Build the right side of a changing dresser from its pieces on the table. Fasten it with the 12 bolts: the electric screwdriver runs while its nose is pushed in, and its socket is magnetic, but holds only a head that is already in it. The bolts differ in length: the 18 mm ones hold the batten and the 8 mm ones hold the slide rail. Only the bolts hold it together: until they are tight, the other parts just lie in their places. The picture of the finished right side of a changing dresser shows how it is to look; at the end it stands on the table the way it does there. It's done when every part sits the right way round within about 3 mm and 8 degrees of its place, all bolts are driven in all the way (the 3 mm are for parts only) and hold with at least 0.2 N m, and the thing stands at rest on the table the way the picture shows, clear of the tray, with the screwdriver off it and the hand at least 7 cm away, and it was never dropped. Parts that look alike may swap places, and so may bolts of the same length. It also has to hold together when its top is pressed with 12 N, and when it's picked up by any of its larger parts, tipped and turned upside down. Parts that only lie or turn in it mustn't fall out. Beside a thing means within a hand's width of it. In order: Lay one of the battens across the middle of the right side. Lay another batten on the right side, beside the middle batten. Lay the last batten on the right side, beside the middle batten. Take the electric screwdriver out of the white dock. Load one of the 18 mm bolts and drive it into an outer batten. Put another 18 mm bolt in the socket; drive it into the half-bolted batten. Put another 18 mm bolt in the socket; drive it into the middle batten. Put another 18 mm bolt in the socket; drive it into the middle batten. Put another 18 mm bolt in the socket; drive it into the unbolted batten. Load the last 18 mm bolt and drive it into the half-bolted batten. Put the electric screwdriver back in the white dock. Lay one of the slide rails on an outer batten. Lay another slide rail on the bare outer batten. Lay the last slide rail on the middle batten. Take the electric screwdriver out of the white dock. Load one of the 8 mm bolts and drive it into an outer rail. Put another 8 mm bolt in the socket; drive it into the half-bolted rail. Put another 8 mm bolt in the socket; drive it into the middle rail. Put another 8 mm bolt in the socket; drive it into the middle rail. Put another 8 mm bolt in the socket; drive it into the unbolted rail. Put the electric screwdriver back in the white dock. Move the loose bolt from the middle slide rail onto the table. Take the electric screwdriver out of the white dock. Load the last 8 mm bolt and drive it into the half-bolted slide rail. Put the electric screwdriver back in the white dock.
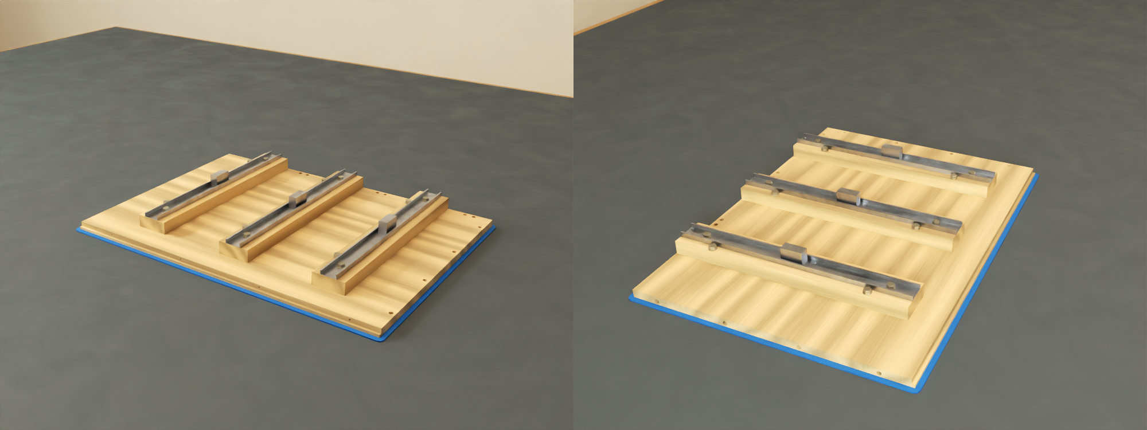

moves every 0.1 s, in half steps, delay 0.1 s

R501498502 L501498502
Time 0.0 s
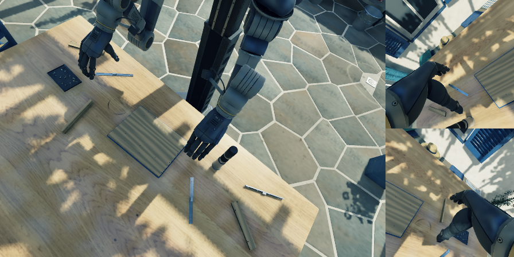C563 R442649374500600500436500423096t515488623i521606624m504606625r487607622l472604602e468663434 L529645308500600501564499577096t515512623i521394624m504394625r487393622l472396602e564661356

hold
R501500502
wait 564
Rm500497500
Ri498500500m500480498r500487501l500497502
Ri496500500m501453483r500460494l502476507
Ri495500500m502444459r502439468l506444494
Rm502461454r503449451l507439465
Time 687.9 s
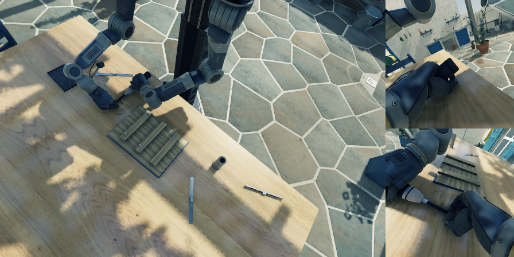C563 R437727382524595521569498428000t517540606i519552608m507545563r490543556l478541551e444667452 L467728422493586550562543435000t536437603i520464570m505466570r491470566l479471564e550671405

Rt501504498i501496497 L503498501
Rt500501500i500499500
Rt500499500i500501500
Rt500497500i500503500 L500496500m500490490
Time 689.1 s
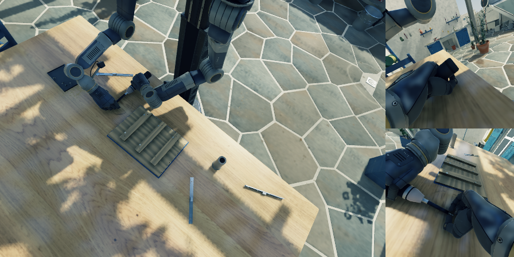C563 R438727383524595521569498428004t518532606i518560608m506543572r490541562l478540556e444667452 L467728422493586551562543435000t536437603i519464570m506466570r491470566l478471564e550671405

R503488501t500500501m500500502r500500502 L503496503i501492485
R503474501t500503500r500500502l501500501 L510494509
R503462501t500504500m500501501r500500502 L516488514
R501456502 L517478517499500503500
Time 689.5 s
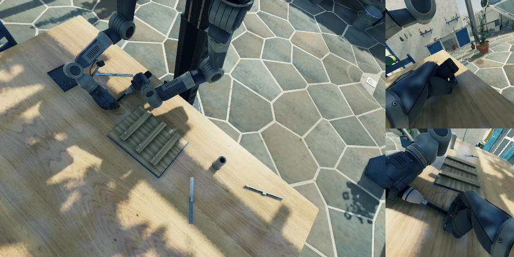C563 R438724383524595521569498428005t518532607i518560608m506543574r490541564l478539559e445668452 L468727423493586551562543435000t536437603i520464570m506466570r491470566l478471564e551671407

R501464502r500499501 L517470517
R503482501 L516468515
L512472510
Ll500488483
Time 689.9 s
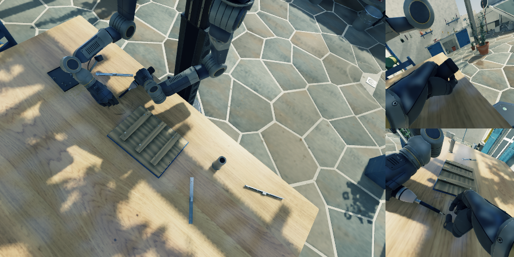C563 R438717383524595521569498428002t518535607i518560608m506544574r490540566l479539559e445668453 L471722426492586551562544435000t536437603i520464570m506466570r491470566l478471564e554669414

hold
L501498502
Li501492486
R501498502 L503496501
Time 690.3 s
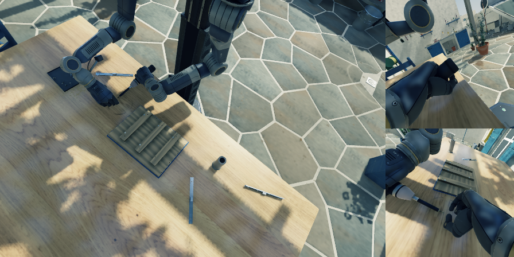C563 R438717383524595521569498428002t518535607i518560608m506544574r490540566l479539559e445668453 L472720427493586551562544435000t536437603i520464570m506466570r491470566l479471564e555669415

hold
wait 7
Lr499489488
hold
hold
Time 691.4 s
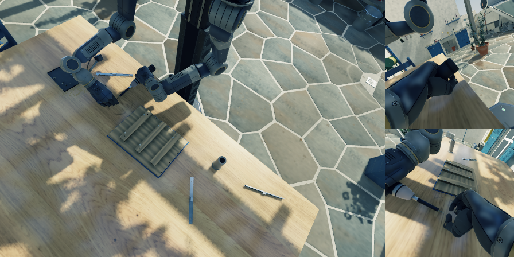C563 R438717383524595521569498428002t518535607i518560608m506544574r490540566l479539559e445668453 L472720427493586551562544435000t536437603i520464570m506466570r491470565l479471564e555669415

hold
hold
hold
hold
Lr498489489
Li502492486
Ll499489484
hold
Lr499489489
hold
hold
Li501492486
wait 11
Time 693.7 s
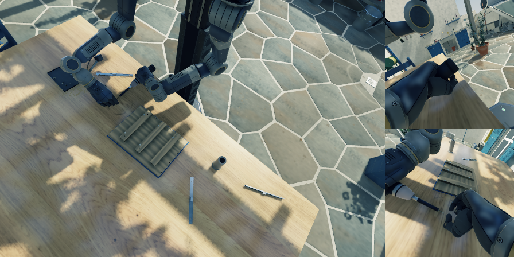C563 R438717383524595521569498428002t518535607i518560608m506544574r490540566l479539559e445668453 L472720427493586551562544435000t536437603i520464570m506466570r491470565l478471564e555669415

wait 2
R501496502499500503500 L501494497498498501500i500492486
R498490505496500506500 L502482493496496499500
R491480512491500510500 L503464486492488496500m499490490e506494530
R485464518485500518500 L504442475487478492500l500488483
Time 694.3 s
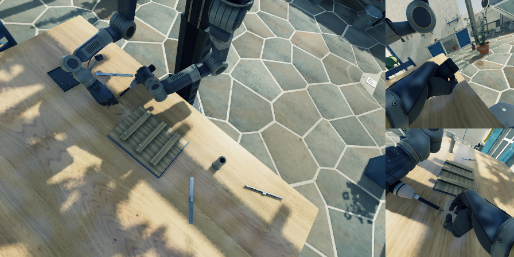C563 R438717383523595520569499428002t518535607i518560608m506544574r490540566l479539559e446668454 L472719426492586550563543436000t536437603i519464570m506466570r491470565l478471564e555669416

R483452523482500521500 L504424464479466489500
R482448526481500524500 L507416455473456484500
R483456523482500521500 L508414446472450480500
R487470517486500516500 L506416440470448481500i501492486e510482535
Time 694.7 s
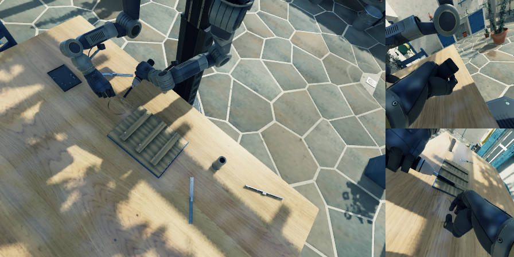C563 R433707388507599507569500428002t518535607i518560608m506544574r490540566l479539559e452670460 L473704418490593535581529449000t536437603i519464570m505466570r491470565l479471564e560665428

R493484509493500509500 L505418437470448481500r499489490
R497492503 L503420431472450482500m500490490
L504424428483454487500
L508428423498460494500
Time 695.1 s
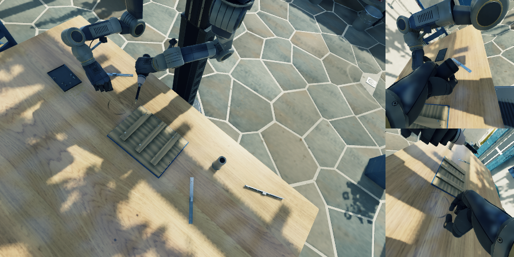C563 R430703390500600500569500428002t518535607i518560608m506544574r490540566l479539559e455671463 L474686403494599512598508481000t536437603i520464570m505466570r491470566l479471564e561663431

L511434417516468503500
L513438412533476514500
L514442408544480522500l499489484
L515446405549482525500
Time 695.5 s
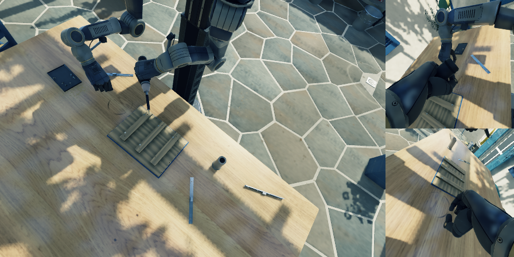C563 R430703390500600500569500428002t518535607i518560608m506544574r490540566l479539559e455671463 L476672385488597522599510508000t536437603i520464570m505466570r491470566l479471564e551669419

L517450405552484526500
L515454405553484528500
L513460406553484530500
L513470406555482529500m500490490
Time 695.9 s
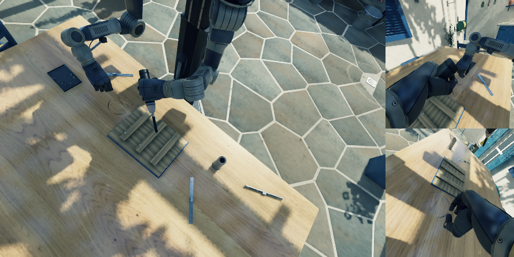C563 R430703389500600500569500428002t518535607i518560608m506544574r490540566l479539559e455671463 L478661365466576555593522528000t536437603i520464570m505466570r491470566l478471564e546672400

L514480403557480528500
L514492403558480530500i502492486
L514508410558480530500
L512526421554482527500
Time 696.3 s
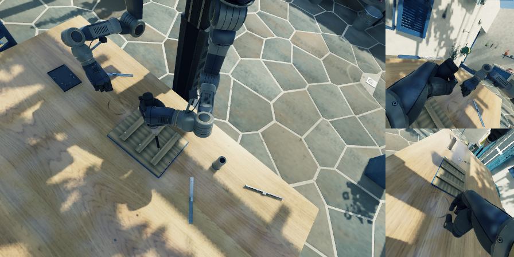C563 R430703389500600500569500428002t518535607i518560608m506544574r490540566l479539559e455671463 L480655343443535574582524552000t536437603i520464570m505466570r491470565l478471564e546671389

L509540435546484522500
L503550454531488516500i501492486
L501550474519492510500
L500542489r498489489
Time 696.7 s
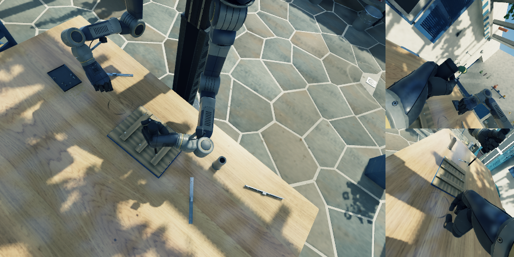C563 R431703389500600500569500428002t518535607i518560608m506544574r490540566l479539559e455671463 L482662328431496573571516568000t536437603i520464570m505466570r491470565l478471564e546670385

L499530498500498500500
L501518502
L501508504
L499502504499500496500
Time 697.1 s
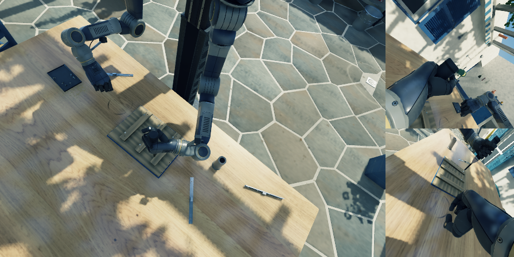C563 R431703389500600500569500428002t518535607i518560608m506544574r490540566l479539559e455671463 L482670326430491571570515570000t536437603i520464570m505466570r491470565l478471563e545670383

hold
hold
Lr499489490
hold
hold
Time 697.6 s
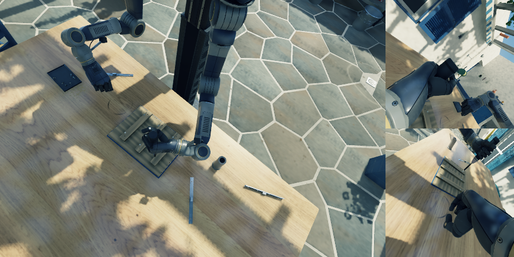C563 R431703389500600500569500428002t518535607i518560608m506544574r490540566l479539559e455671463 L482670326430492571570514570000t536437603i520464570m505466570r491470565l478471563e546670384

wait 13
Li500492486
hold
hold
Li501492486
hold
hold
hold
Ll500488484
hold
hold
hold
hold
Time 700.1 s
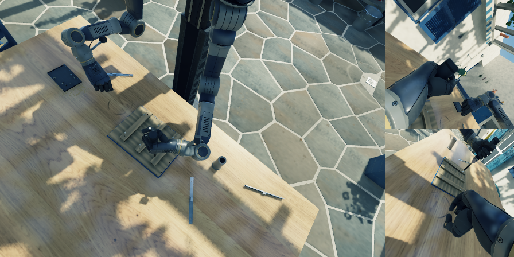C563 R431703389500600500569500428002t518535607i518560608m506544574r490540566l479539559e455671463 L482670326430492571570514570000t536437603i520464570m505466570r491470565l479471564e546670384

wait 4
Ll499489484
hold
hold
hold
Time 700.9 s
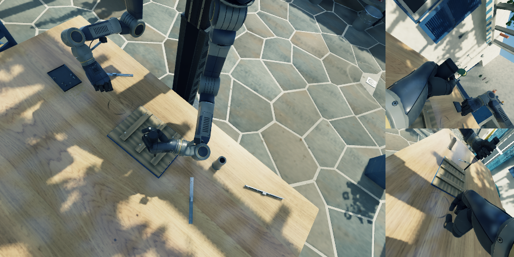C563 R431703389500600500569500428002t518535607i518560608m506544574r490540566l479539559e455671463 L482670326430492571570514570000t536437603i520464570m505466570r491470565l478471563e546670384

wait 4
Lm500490491
hold
Li502492486
hold
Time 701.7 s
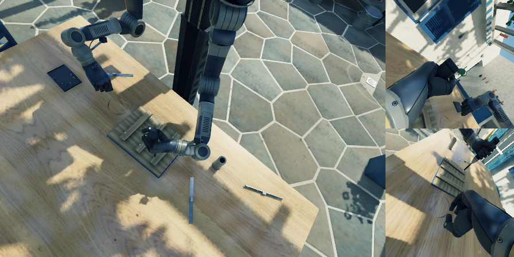C563 R431703389500600500569500428002t518535607i518560608m506544574r490540566l479539559e455671463 L482670326430492571570514570000t536437603i520464570m506466570r491470565l478471564e546670384

hold
Li501492486
L501500504
L499502504r499489489
L499504504499500496500
L499506504
L499506504
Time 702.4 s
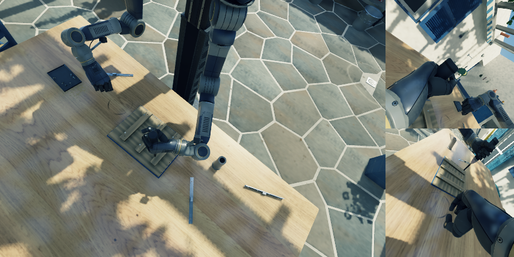C563 R431703389500600500569500428002t518535607i518560608m506544574r490540566l479539559e455671463 L482671326430493571570513570000t536437603i520464570m506466570r491470565l478471563e546670384

L499504504
L499506503
R501500502
L501504502r499489490
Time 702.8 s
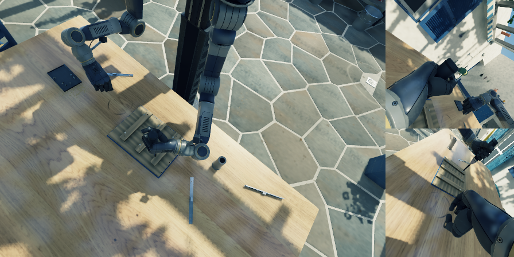C563 R431703390500600500569500428002t518535607i518560608m506544574r490540566l479539559e455671463 L481672326430494571570513570000t536437603i520464570m506466570r491470565l479471563e546670384

L501504502
L501506502
hold
L503498501
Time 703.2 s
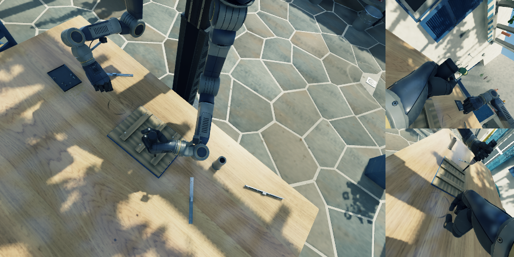C563 R430703389500600500569500428002t518535607i518560608m506544574r490540566l479539559e455671463 L481674326430493571570513570000t536437603i520464570m506466570r491470565l478471563e545670384

L503500501500500500500
hold
hold
hold
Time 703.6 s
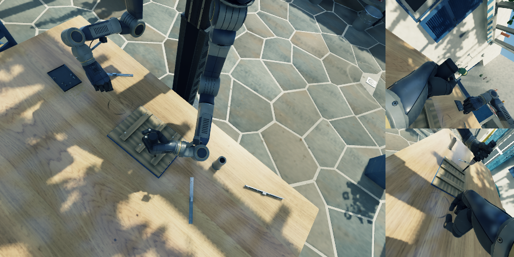C563 R431703390500600500569500428002t518535607i518560608m506544574r490540566l479539559e455671463 L482674326430493571570513570000t536437603i520464570m506466570r491470565l478471563e545670383

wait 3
L501500504
L501504504e508498497
L501506502
L501508502
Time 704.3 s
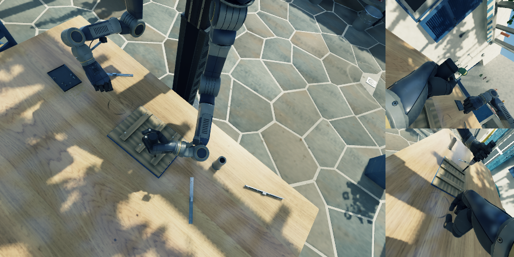C563 R431703389500600500569500428002t518535607i518560608m506544574r490540566l479539559e455671463 L482675326430493571570514570000t536437603i520464570m506466570r491470565l478471564e546670383

L501510502
L501510502
L500508500i500492486
Lm500490490
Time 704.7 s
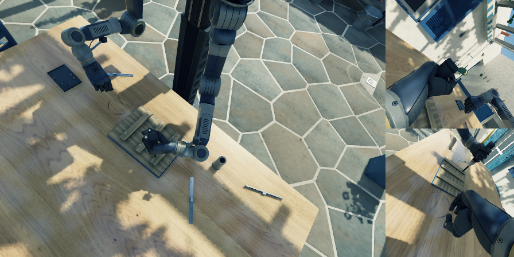C563 R430703390500600500569500428002t518535607i518560608m506544574r490540566l479539559e455671463 L481676326430494571570514570000t536437603i520464570m506466570r491470565l479471564e546669382

hold
L503506501i501492486r498489489
hold
hold
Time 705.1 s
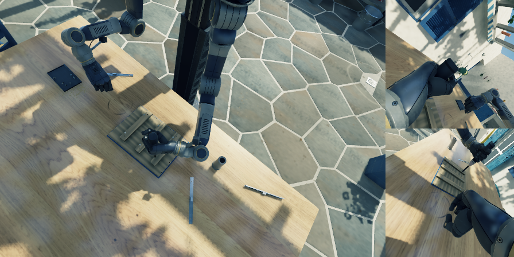C563 R430703390500600500569500428002t518535607i518560608m506544574r490540566l479539559e455671463 L481676326430494571570514570000t536437603i520464570m506466570r491470565l478471564e546669382

hold
L503506501
hold
hold
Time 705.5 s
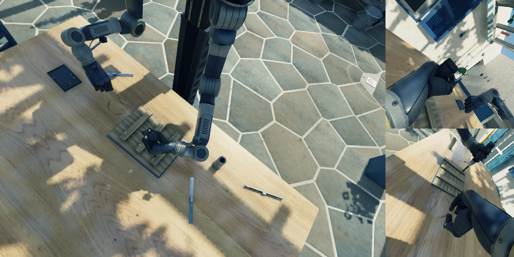C563 R430703390500600500569500428002t518535607i518560608m506544574r490540566l479539559e455671463 L481676326430494571570514570000t536437603i520464570m506466570r491470565l478471564e546669382

L500506500
hold
L503506501
Lr499489490
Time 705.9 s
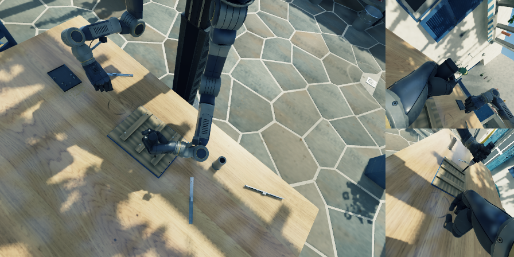C563 R431703390500600500569500428002t518535607i518560608m506544574r490540566l479539559e455671463 L481676326430494571570513570000t536437603i520464570m506466570r491470565l478471564e546669382

hold
L500506500
Lm499490491
L503506501
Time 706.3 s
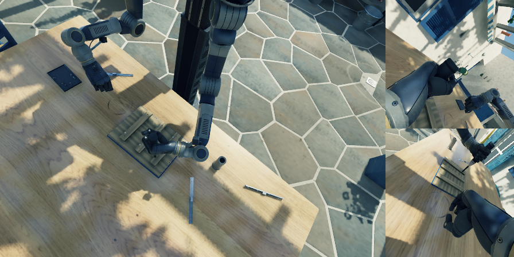C563 R431703390500600500569500428002t518535607i518560608m506544574r490540566l479539559e455671463 L481676326430494571570513570000t536437603i520464570m506466570r491470565l479471564e546669382

hold
hold
Lm500490490
L503506501
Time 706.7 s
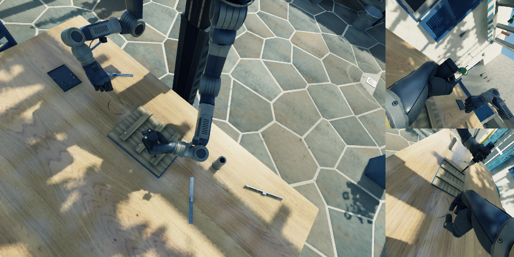C563 R430703390500600500569500428002t518535607i518560608m506544574r490540566l479539559e455671463 L481676326430494571570514570000t536437603i520464570m505466570r491470565l478471564e546669382

hold
hold
L500508500
hold
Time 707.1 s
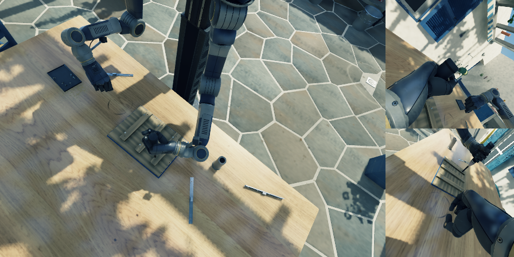C563 R430703390500600500569500428002t518535607i518560608m506544574r490540566l479539559e455671463 L481677326430494571570514570000t536437603i520464570m505466570r491470565l478471564e546669382

hold
hold
L503508501
hold
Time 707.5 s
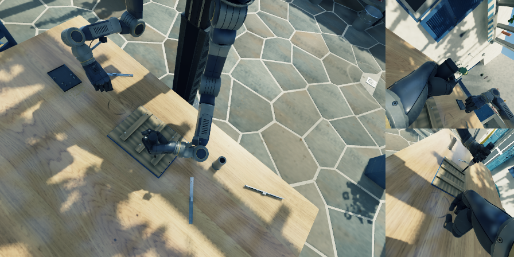C563 R430703390500600500569500428002t518535607i518560608m506544574r490540566l479539559e455671463 L481677326430494571570513570000t536437603i520464570m505466570r491470565l478471564e546669382

Lr498489489
hold
hold
hold
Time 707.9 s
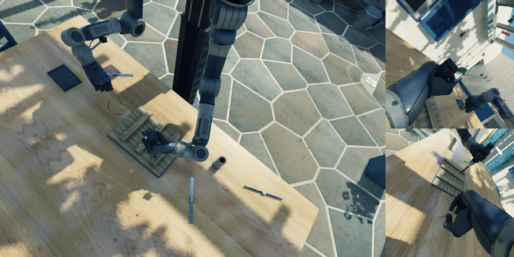C563 R430703390500600500569500428002t518535607i518560608m506544574r490540566l479539559e455671463 L481677326430494571570514570000t536437603i520464570m505466570r491470565l478471564e546669382

hold
hold
hold
hold
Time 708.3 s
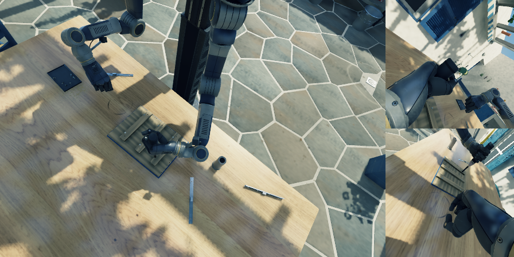C563 R430703390500600500569500428002t518535607i518560608m506544574r490540566l479539559e455671463 L481677326430494571570514570000t536437603i520464570m505466570r491470565l478471564e546669382

hold
hold
L503508501
hold
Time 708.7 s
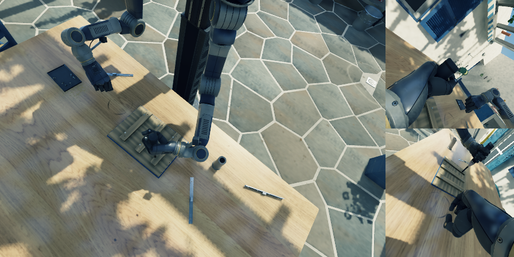C563 R430703390500600500569500428002t518535607i518560608m506544574r490540566l479539559e455671463 L481677326430494571570514570000t536437603i520464570m505466570r491470565l478471564e546669382

hold
hold
Ll500488483
L500508500
